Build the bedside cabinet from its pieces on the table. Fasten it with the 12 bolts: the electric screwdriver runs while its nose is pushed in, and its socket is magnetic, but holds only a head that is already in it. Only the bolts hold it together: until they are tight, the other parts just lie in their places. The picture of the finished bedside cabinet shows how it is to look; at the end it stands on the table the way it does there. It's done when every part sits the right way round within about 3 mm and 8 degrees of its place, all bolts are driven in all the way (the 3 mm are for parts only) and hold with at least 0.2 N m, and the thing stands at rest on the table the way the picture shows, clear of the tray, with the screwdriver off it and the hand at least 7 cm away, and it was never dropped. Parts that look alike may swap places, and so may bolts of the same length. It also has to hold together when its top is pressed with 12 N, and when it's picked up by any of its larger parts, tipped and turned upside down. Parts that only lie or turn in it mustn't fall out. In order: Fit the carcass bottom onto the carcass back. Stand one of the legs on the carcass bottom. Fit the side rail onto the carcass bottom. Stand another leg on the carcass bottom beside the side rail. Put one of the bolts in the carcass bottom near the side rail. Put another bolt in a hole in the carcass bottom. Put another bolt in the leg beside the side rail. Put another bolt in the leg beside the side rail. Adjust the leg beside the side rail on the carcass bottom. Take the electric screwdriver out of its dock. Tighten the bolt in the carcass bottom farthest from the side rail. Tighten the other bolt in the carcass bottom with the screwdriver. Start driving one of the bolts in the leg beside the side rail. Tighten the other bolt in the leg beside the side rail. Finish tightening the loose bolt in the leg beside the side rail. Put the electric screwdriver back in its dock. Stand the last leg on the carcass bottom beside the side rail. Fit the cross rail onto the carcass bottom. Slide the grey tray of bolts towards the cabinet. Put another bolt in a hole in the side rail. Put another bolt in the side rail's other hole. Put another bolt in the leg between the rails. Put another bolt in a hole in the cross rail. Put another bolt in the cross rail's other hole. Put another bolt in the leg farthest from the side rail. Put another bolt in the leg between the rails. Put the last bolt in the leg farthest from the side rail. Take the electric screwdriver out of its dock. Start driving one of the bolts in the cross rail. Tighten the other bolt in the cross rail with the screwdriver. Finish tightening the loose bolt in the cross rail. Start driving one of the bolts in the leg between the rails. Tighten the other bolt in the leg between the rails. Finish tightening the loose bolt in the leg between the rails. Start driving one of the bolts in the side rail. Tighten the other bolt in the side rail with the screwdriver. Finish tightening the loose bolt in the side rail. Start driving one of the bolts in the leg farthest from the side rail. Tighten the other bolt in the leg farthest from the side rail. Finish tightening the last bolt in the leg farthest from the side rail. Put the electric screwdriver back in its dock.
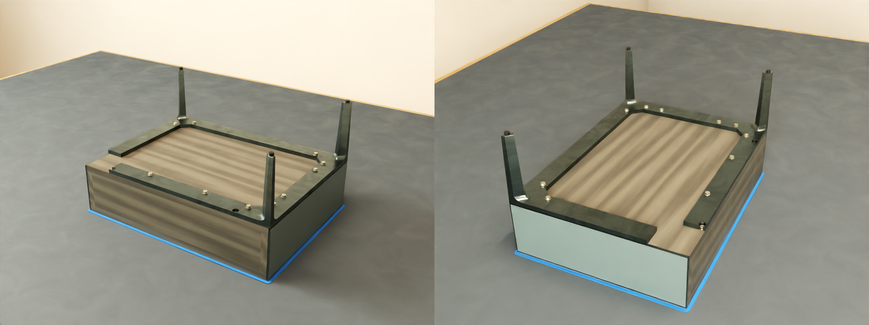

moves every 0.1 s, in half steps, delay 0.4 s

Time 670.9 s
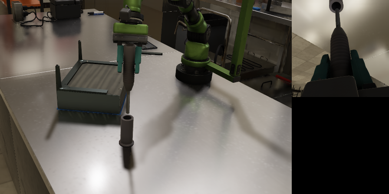C526 R494591466499589455600502503037e535552557

R502556502
R502560500
R500560500
R500552502
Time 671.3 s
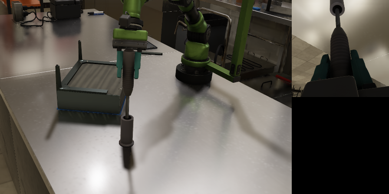C526 R494596466499589455600503503037e535551558

R502538502
R500528502
R500520502
R500514502
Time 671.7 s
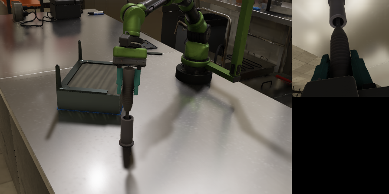C526 R494609466499589455600503503037e536550558

R500508502
hold
hold
hold
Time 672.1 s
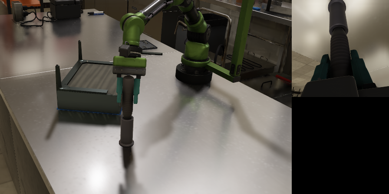C526 R494615466499589455600503503037e535551558

hold
hold
R500500502502500500500
R500502500502500500514
R500502500502500500511
R500500502
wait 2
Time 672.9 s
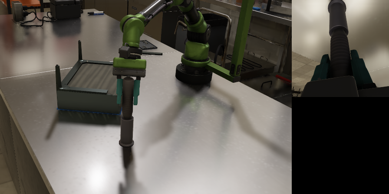C526 R494616466499589454600503503037e535551558

hold
hold
hold
hold
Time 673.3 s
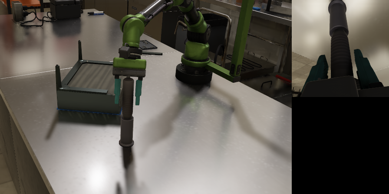C526 R494616467498589455600503503048e535551558

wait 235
R500496502
R501490504
R500478512
R499466518
R498452524
R501444529
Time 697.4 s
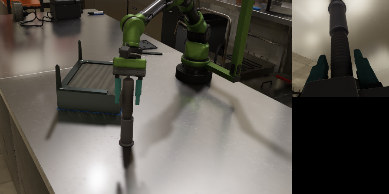C526 R494616467499589455600503503048e535551558

R501444533
R502448539500498500500
R502460551502492498500
R502474563503488496500
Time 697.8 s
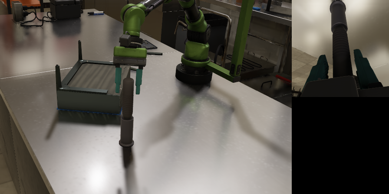C526 R494607471498589455600503503048e536547561

R499492579505482497500
R499504593507478497500
R500512601507476497500
R501518606507476497500
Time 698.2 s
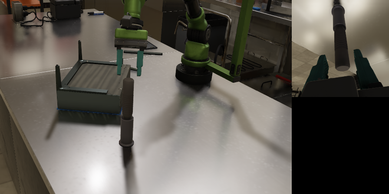C526 R494597481501590456600503507048e539539568

R501522608509476495500
R499524607509476497484
R497524607508476499500
R497524605510476500500
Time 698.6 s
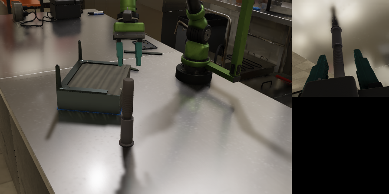C526 R494599501509591460597501522048e539532580

R499524605510476500500
R497526605510476500500
R497528605510478502500
R499528605510478504500
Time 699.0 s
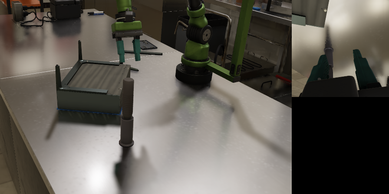C526 R493603524516593467592498539038e541528590

R499532605510478504500
R497536605510478504500
R498538603509478506500
R498538601509478508500
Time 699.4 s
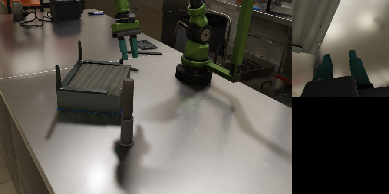C526 R493609546520595476584496554032e543525596

R500538599509480508500
R500538599509480508500
R500538601509480509500
R500540601509480509500
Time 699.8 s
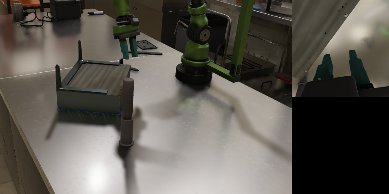C526 R492617569519597485574495567032e545524601

R501544597506480511500
R501546595506480511500
R501548593506480513500
R502548591506480513500
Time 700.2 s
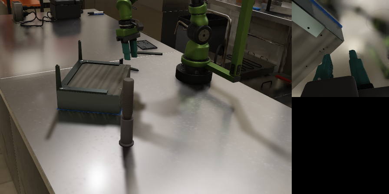C526 R492625590514599493564496577032e546523605

R501544581504482513500
R501538567502484511500
R501526547503490507500
R501516529501494504500
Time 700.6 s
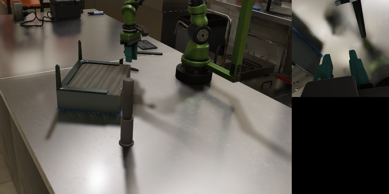C526 R492635611506600499552498586032e545523608

R500508514
hold
hold
hold
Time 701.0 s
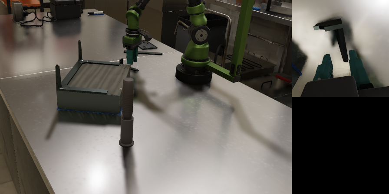C526 R492643624500600501543499590032e540525611

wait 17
R500504502
R500508502
R500514500
R500520498500498500500
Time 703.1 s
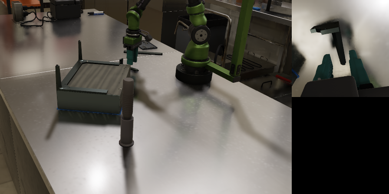C526 R492643625499600501542500591032e540525612

R500526500
R502528502
R502524502
R500518498
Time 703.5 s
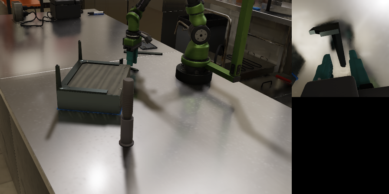C526 R492645625499600501542500591032e538525612

R500512498
R500506500
hold
R500502500
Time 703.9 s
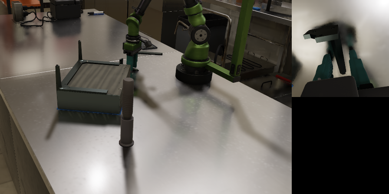C526 R492651625499600501541500591032e533527612

R500502500500500500468
hold
hold
hold
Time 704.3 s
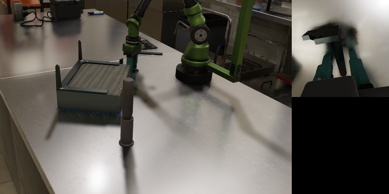C526 R492652625499600501541500591032e532528612

hold
hold
hold
hold
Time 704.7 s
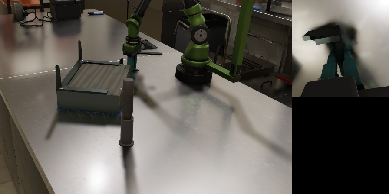C526 R492652625499600501541500591015e531528612

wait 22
R498496500
R498492500
R498482498
R499470496498502502500
R497458483494504501500
R497450469488508500500
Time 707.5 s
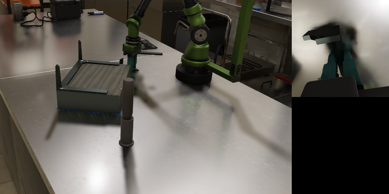C526 R492652625499600501541500591014e532528612

R495446453482512501500
R497446441476516500500
R498450435472518498500
R496456435468518497500
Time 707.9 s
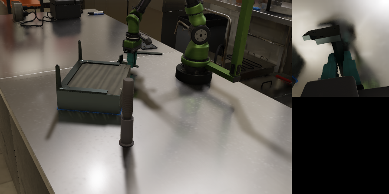C526 R492646623498600499543502590014e537526612

R496460435468518497500
R498462435468520495500
R498464437469520493500
R497466443467518493500
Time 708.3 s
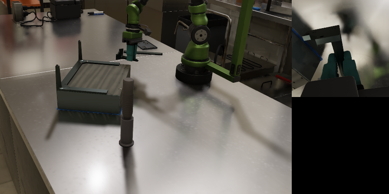C526 R491635612498598483553516584014e547523612

R492468446467518493500
R490470448469518493500
R488472447469518491500
R486474449467518491500
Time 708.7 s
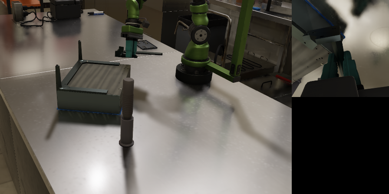C526 R491626598498592461565531569014e550522612

R484474451467518491500
R479474452469520491500
R475476453469520491500
R473478455469520491500
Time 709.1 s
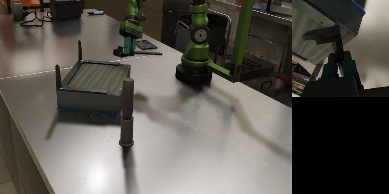C526 R489620586496580440575541551014e549522612

R470482459469520491500
R468482458469518491500
R466484460469518489500
R466486462469520489500
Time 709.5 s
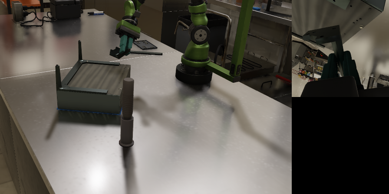C526 R485614575492565424584545529014e545523612

R464492462469520489500
R464496460471520489500e459518504
R464500460472520487500
R466502462472520487500
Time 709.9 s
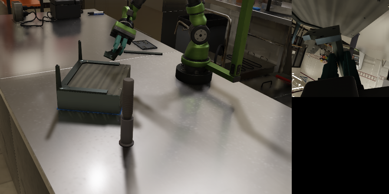C526 R478611566485547413590542507014e538525612

R468506460472520487500
R468508458472520487500
R469510454470520485500
R471512455472520485500
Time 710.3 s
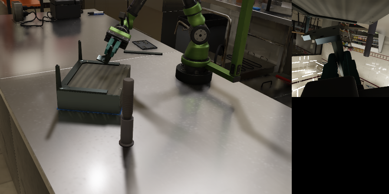C526 R470609558475529408593533485014e529529612

R478514460474518486500
R483514467478514488500
R489510478485510492500
R494504485491506494500
